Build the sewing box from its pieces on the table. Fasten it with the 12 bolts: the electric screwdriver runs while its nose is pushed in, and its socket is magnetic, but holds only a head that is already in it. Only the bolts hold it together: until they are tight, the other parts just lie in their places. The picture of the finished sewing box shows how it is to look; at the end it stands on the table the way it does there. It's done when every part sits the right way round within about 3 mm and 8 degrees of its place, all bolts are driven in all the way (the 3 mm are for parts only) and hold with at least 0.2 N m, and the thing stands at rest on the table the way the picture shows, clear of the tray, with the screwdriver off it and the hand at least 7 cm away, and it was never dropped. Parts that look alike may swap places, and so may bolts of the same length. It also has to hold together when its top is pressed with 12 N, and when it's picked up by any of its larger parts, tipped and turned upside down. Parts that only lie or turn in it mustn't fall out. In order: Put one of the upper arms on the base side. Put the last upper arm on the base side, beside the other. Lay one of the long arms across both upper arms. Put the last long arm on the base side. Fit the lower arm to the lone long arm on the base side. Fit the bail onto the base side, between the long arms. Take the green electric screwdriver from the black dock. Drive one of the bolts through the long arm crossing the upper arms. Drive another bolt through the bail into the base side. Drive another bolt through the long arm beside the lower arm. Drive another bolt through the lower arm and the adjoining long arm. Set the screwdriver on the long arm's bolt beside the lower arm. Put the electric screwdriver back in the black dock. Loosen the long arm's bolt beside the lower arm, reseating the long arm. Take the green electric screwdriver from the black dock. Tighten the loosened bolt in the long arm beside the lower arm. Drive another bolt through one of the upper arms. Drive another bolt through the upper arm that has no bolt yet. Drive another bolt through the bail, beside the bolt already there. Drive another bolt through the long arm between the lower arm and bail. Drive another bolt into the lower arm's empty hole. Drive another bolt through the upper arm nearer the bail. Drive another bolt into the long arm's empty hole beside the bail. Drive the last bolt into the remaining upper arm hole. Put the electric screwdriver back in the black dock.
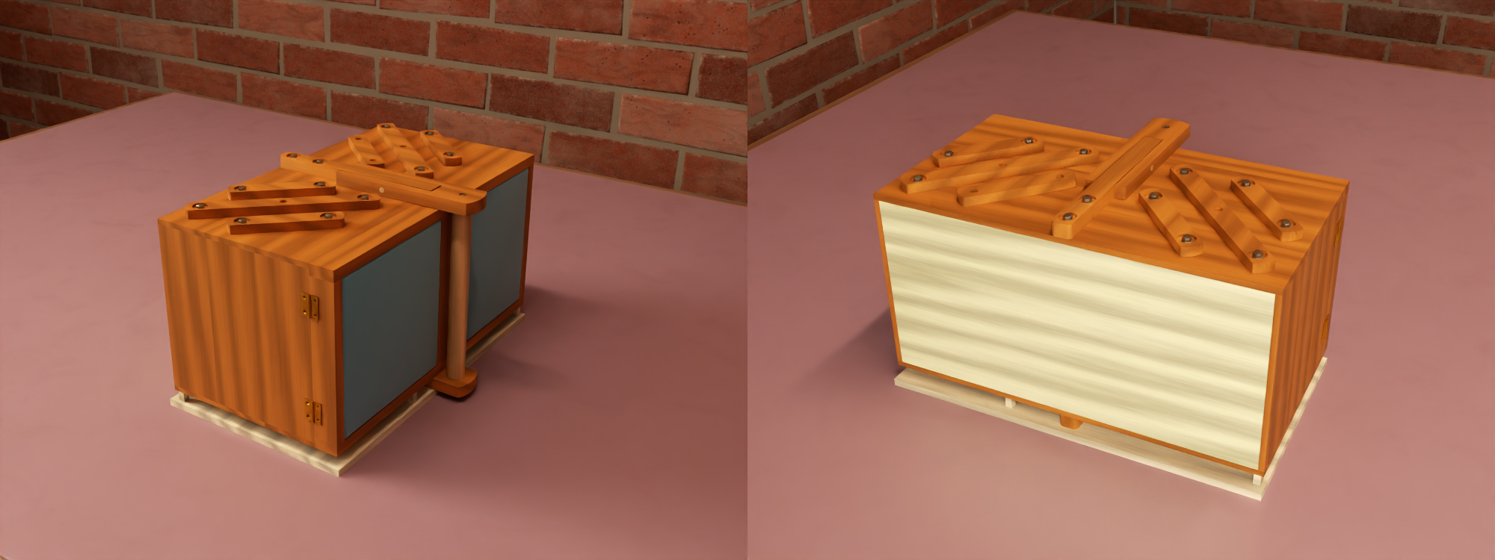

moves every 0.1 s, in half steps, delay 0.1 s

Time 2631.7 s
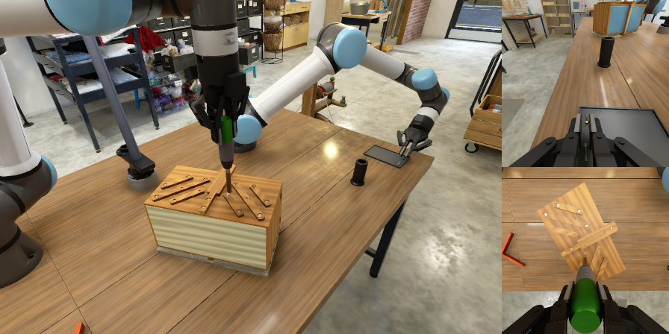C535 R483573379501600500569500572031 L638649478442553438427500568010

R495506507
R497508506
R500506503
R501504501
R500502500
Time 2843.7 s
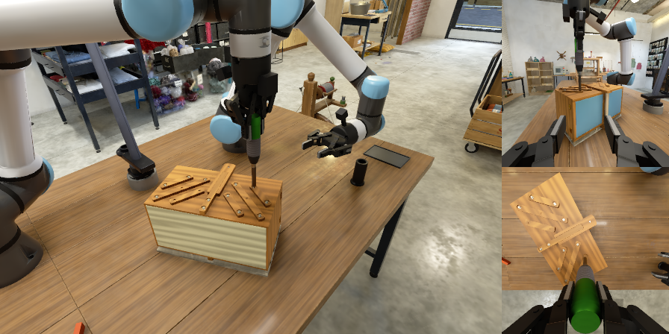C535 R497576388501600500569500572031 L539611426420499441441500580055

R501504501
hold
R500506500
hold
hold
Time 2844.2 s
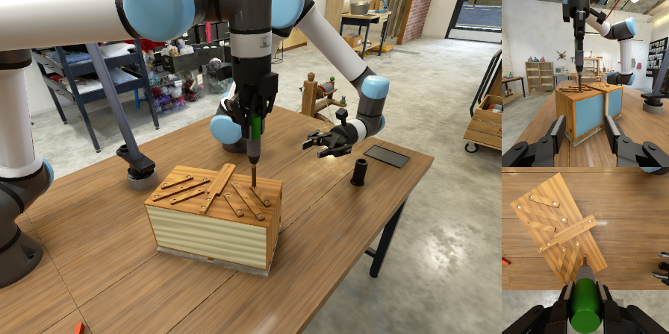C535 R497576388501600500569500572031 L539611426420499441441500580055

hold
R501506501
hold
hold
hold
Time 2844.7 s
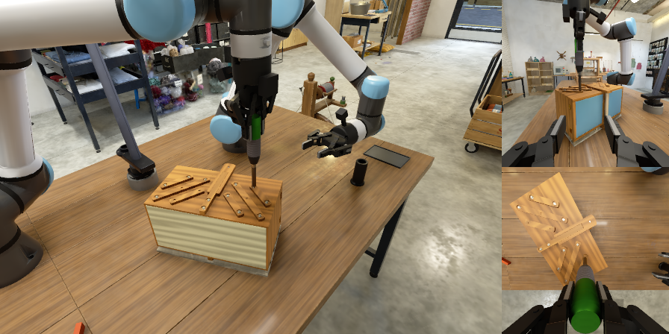C535 R497576388500600500569500572031 L539611426420499441441500580055

hold
hold
hold
hold
hold
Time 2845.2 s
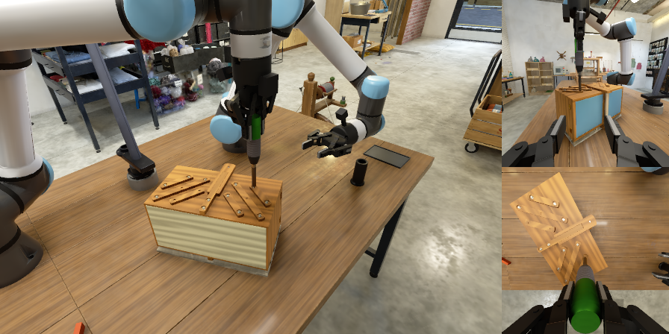C535 R497576388500600500569500572031 L539611426420499441441500580055

hold
hold
hold
hold
hold
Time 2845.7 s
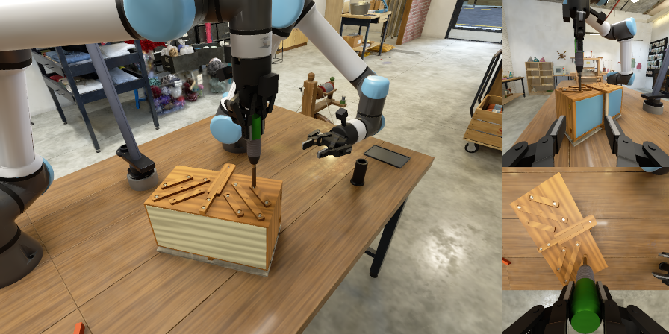C535 R497576388500600500569500572031 L539611426420499441441500580055

hold
R500506500
hold
R500506500
hold
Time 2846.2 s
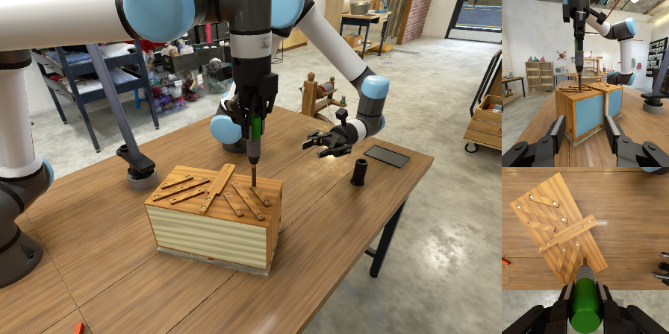C535 R497576388500600500569500572031 L539611426420499441441500580055

R500506500
hold
hold
R500506500
R500508500
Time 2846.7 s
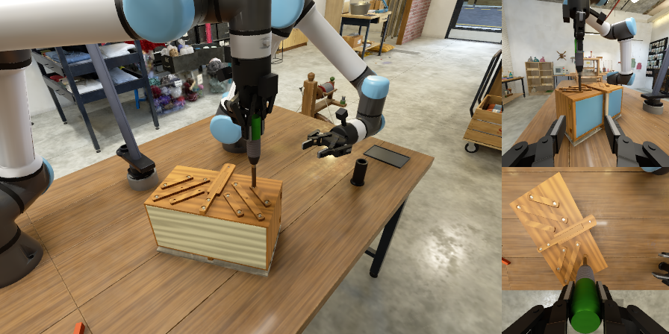C535 R497576388500600500569500572031 L539611426420499441441500580055

hold
hold
hold
hold
hold
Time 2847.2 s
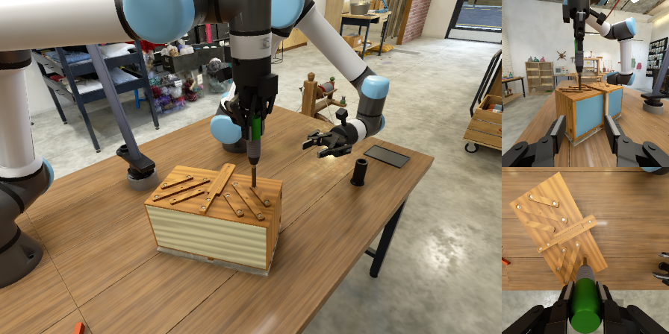C535 R497576388500600500569500572031 L539611426420499441441500580055

hold
hold
hold
hold
hold
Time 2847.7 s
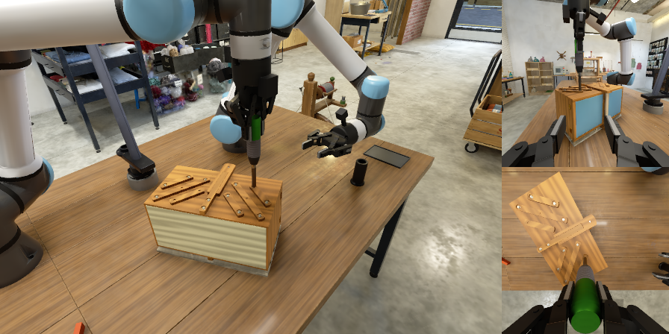C535 R497576388500600500569500572031 L539611426420499441441500580055

hold
hold
hold
hold
hold
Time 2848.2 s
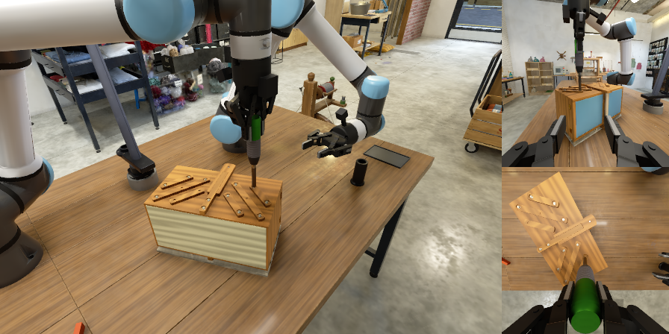C535 R497576388500600500569500572031 L539611426420499441441500580055

hold
hold
hold
hold
hold
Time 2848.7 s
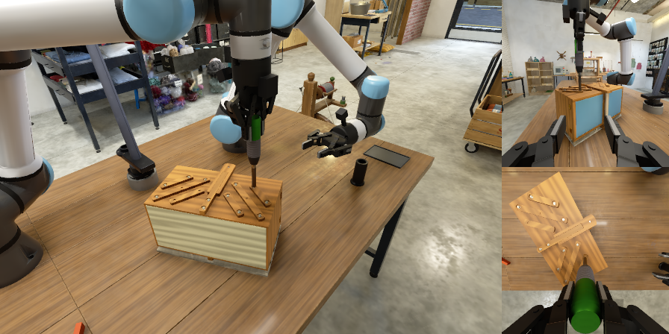C535 R497576388500600500569500572031 L539611426420499441441500580055

hold
R500508500
hold
R500508500
hold
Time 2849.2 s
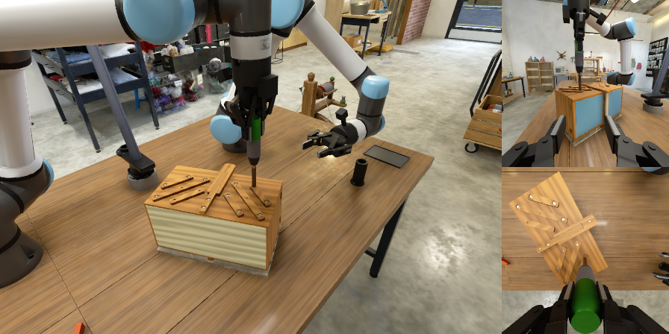C535 R497577388500600500569500572031 L539611426420499441441500580055

R500508500
hold
R500508500
hold
R500508500
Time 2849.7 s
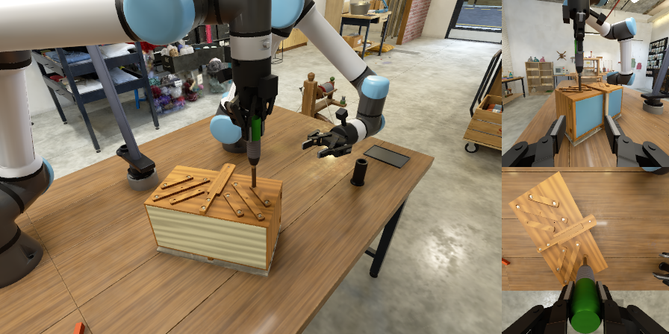C535 R497577388500600500569500572031 L539611426420499441441500580055

R500510500
hold
hold
hold
hold
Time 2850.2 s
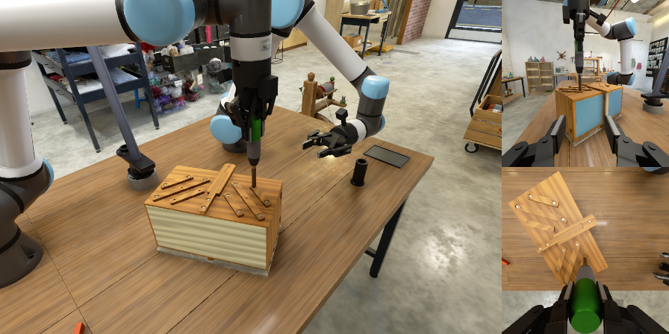C535 R497577388500600500569500572031 L539611426420499441441500580055

hold
hold
hold
hold
hold
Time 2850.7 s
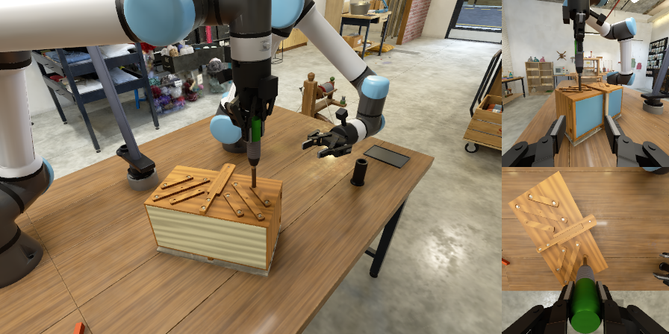C535 R497577388500600500569500572031 L539611426420499441441500580055

hold
R500508500
hold
hold
R500508500
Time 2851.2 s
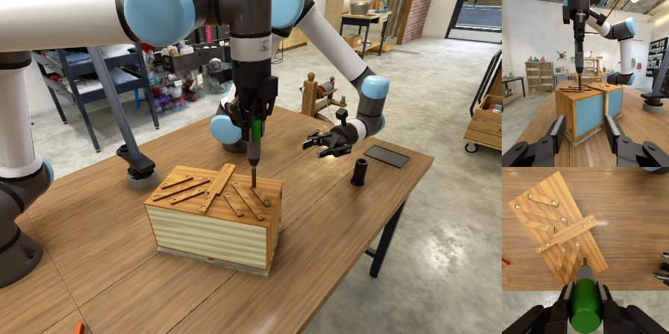C535 R497577388500600500569500572031 L539611426420499441441500580055

hold
R500508500
hold
R500508500
hold
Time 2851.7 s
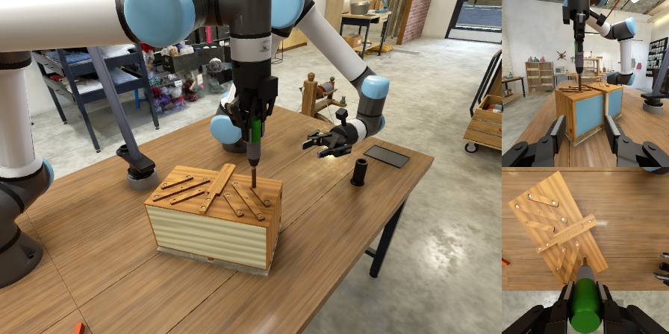C535 R497577388500600500569500572031 L539611426420499441441500580055

R500508500
hold
hold
R500508500
hold
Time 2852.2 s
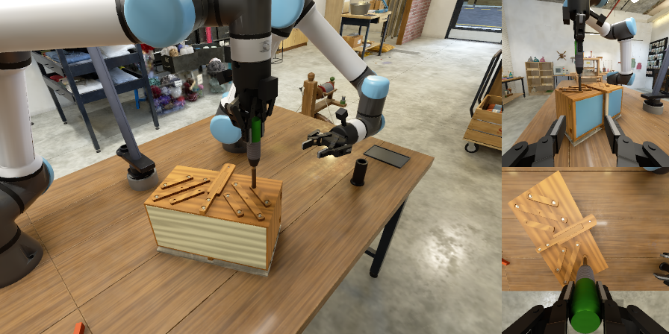C535 R497578388500600500569500572031 L539611426420499441441500580055

R500508500
hold
hold
hold
hold
R500508500
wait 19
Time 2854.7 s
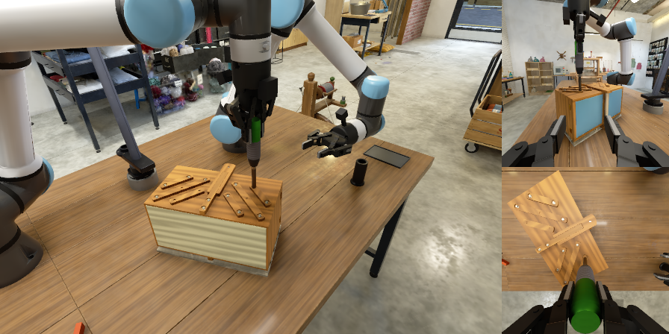C535 R497578388501600500569500572031 L539611426420499441441500580055

hold
hold
hold
hold
hold
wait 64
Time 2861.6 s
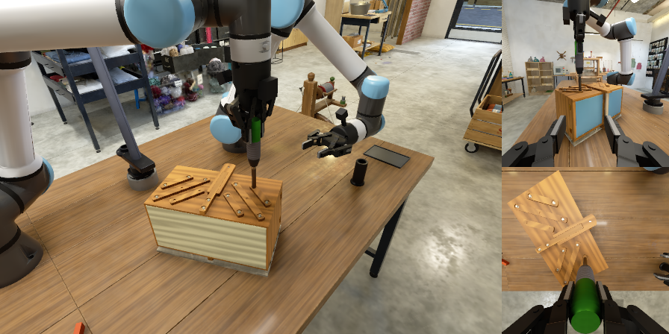C535 R497578388501600500569500572031 L539611426420499441441500580055

hold
hold
hold
hold
hold
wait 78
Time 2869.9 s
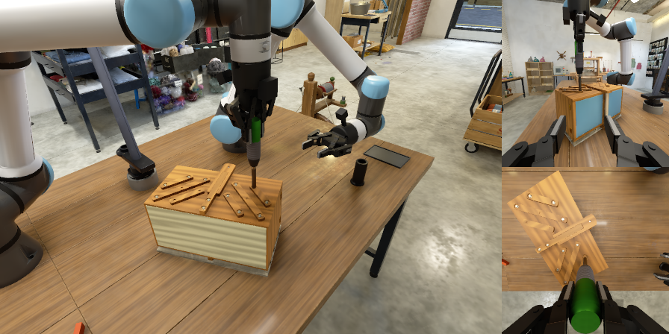C535 R497578388501600500569500572031 L539611426420499441441500580055

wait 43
R500504500
R500498500
R500490500
R502482496
R506474486
R512478478
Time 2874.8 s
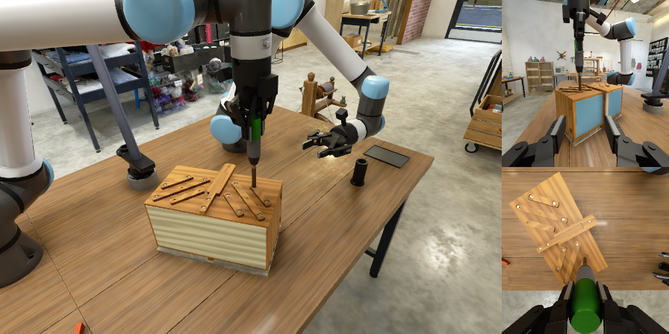C535 R497575387501600500569500572031 L539611426420499441441500580055

R518490467
R523496460
R523500457
R521502461
R517504471
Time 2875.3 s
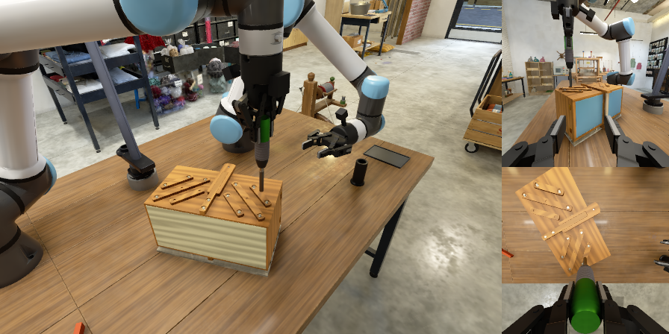C535 R502573378500600500569500572031 L539611426420499441441500580055

R511506482
R505510493
R500512497
R500508500
R500504500
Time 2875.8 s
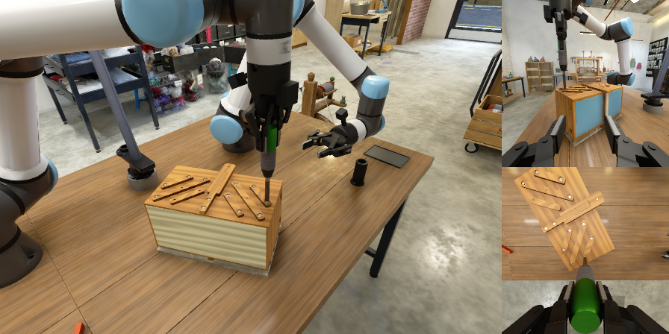C535 R505576374500600500569500572031 L539611426420499441441500580055

R500504500
R500504500
hold
R500502500
hold
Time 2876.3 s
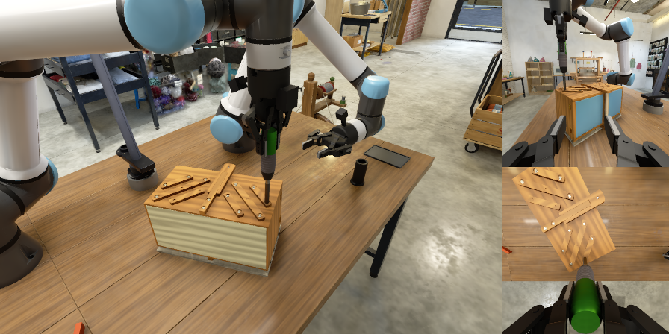C535 R505577374500600500569500572031 L539611426420499441441500580055

R500502500
hold
R500504500
hold
R500504500
R500506500
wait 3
R500506500
hold
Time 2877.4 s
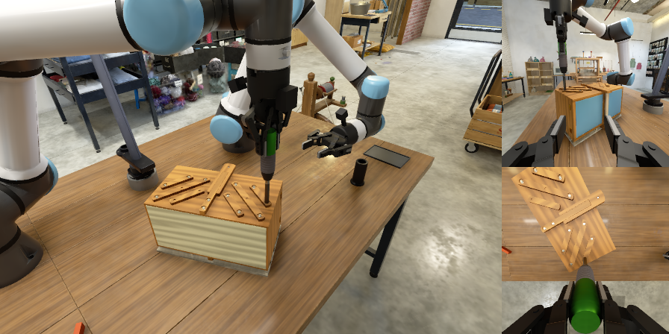C535 R505577374501600500569500572031 L539611426420499441441500580055

R500506500
hold
hold
R500508500
hold
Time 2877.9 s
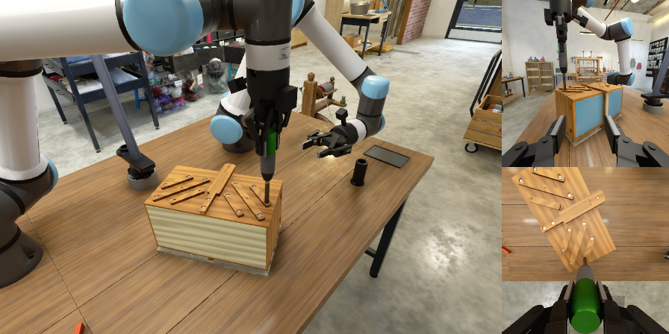C535 R505577374501600500569500573031 L539611426420499441441500580055

R501508501
hold
hold
R500508500
hold
hold
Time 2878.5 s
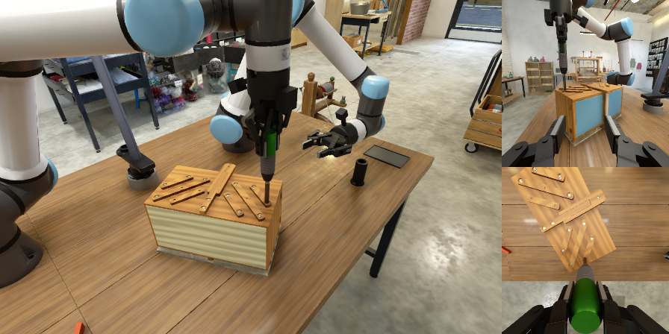C535 R505578374501600500569500572031 L539611426420499441441500580055

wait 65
R500506500
R500502500
R500496503
R500490503
R499480501
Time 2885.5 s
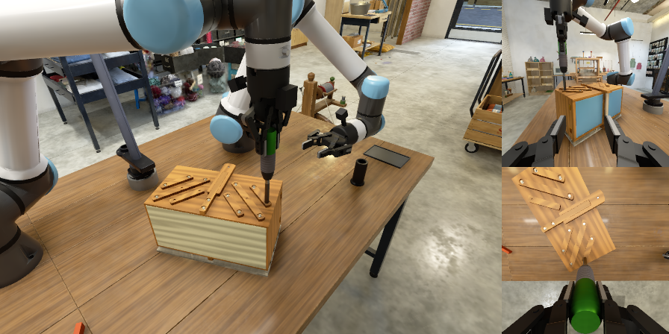C535 R505577374501600499569500572031 L539611426420499441441500580055

R500466503
R504460507
R508460517
R516460532
R524462546499500499500
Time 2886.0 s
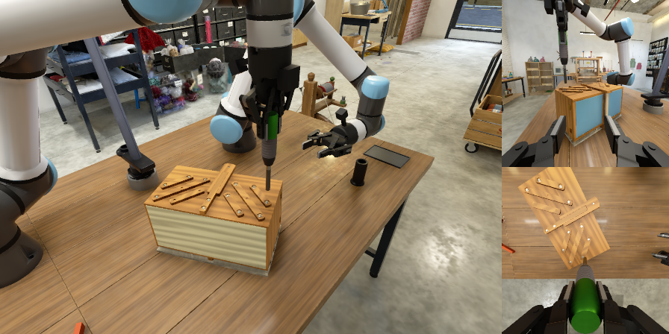C535 R506568377501600500569500572031 L539611426420499441441500580055

R530470559
R534476569
R535488574
R535500574
R533518568501500499500
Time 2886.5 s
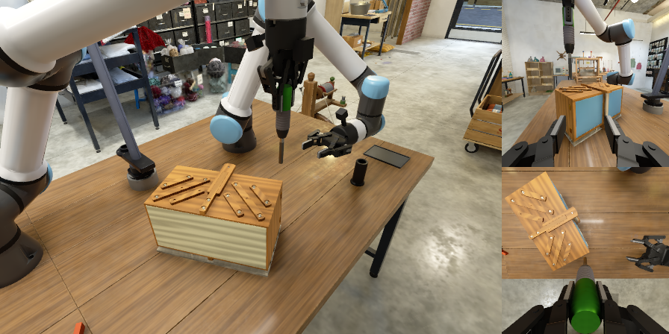C535 R515562397501600499569500572031 L539611426420499441441500580055

R529532561500500497500
R525550548
R521564540
R517574536
R514574536
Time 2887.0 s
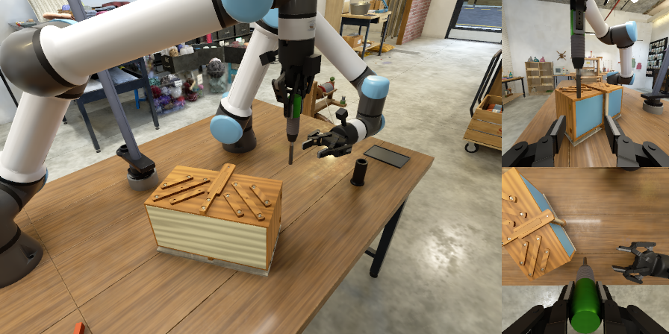C535 R522577410502600499569499572031 L539611426420499441441500580055

R513572532
R509570524
R505564520500500497500
R505556514
R504542507
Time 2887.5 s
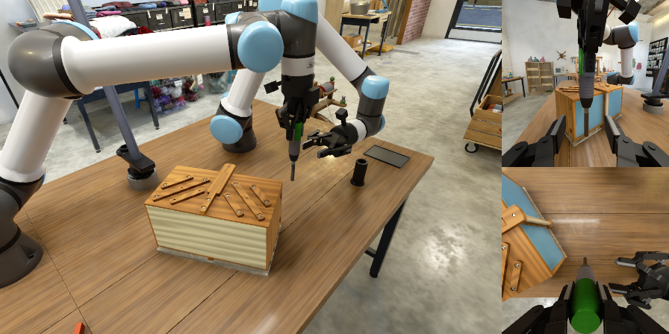C535 R524595417503600499569499572031 L539611426420499441441500580055

R501532501
R500520500
R500512500
hold
hold
